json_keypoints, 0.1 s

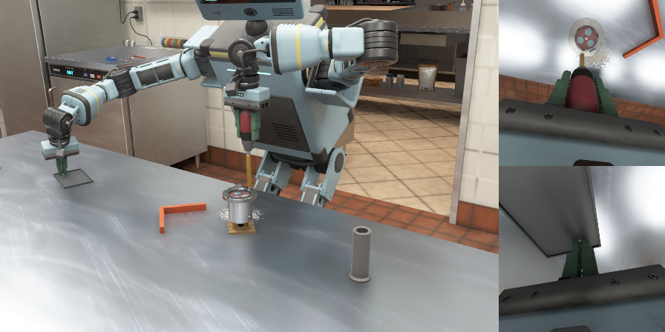R 519 -553 18, -12 -31 -94, 93 -36 0, 4. L 439 206 250, -1 0 -100, 2 -100 0, 36. Base. Camera 1440 1010 630, -73 -59 -34, -62 79 -3
{"right": {"points": [533.1, -516.0, 130.9, 507.9, -548.7, 17.6, 530.1, -557.1, 17.6]}, "left": {"points": [439.7, 206.7, 370.2, 439.3, 178.7, 250.2, 438.0, 234.3, 250.1]}, "base": [0.0, 0.0, 0.000]}

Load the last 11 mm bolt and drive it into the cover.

{"right": {"points": [532.9, -516.2, 129.0, 509.3, -549.3, 15.6, 528.0, -556.4, 15.6]}, "left": {"points": [439.8, 206.6, 367.5, 439.2, 183.7, 247.6, 438.1, 229.3, 247.5]}}
